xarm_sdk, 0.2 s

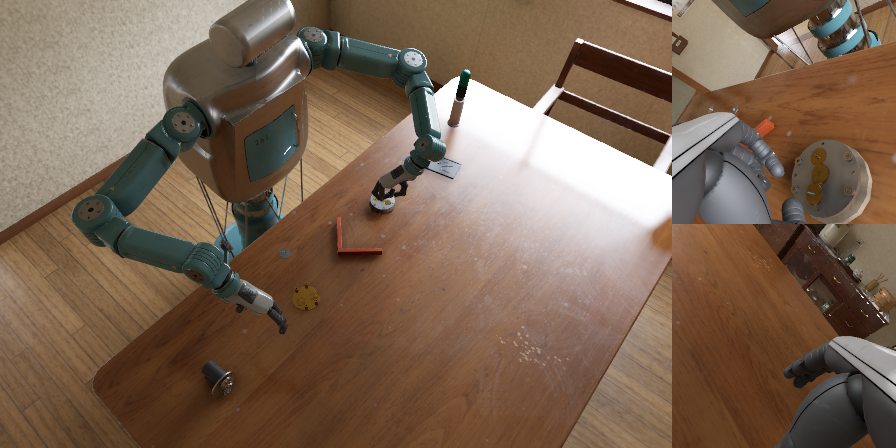R 518 -404 933, 0 0 -100, 94 34 0, 96, tips 15 -12 123, 21 106 124, 4 106 125. L 462 181 814, 5 -3 -100, 56 83 1, 15, tips 17 -26 107, 17 -68 108, 6 -44 74. Base. Camera 1024 -719 2031, -40 46 -79, 75 66 1
right.set_servo_cartesian([517.8, -403.9, 932.8, -180.0, -0.1, 109.6])
right.set_gripper_position(850)
right.move_thumb(15.0, -11.9, 123.1)
right.move_index(21.2, 105.6, 124.2)
right.move_middle(4.1, 106.2, 125.3)
left.set_servo_cartesian([461.8, 181.1, 814.1, 179.6, 3.5, 146.0])
left.set_gripper_position(129)
left.move_thumb(17.3, -26.2, 106.6)
left.move_index(17.2, -67.6, 107.6)
left.move_middle(6.5, -43.9, 73.9)
base.move(0.0, 0.0, 0.0)

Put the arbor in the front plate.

right.set_servo_cartesian([517.6, -403.6, 933.1, -180.0, -0.1, 109.6])
left.set_servo_cartesian([462.5, 181.3, 817.5, 179.7, 3.5, 146.0])
left.set_gripper_position(127)
left.move_thumb(17.1, -25.7, 106.7)
left.move_index(16.9, -68.1, 107.7)
left.move_middle(6.5, -43.9, 74.1)
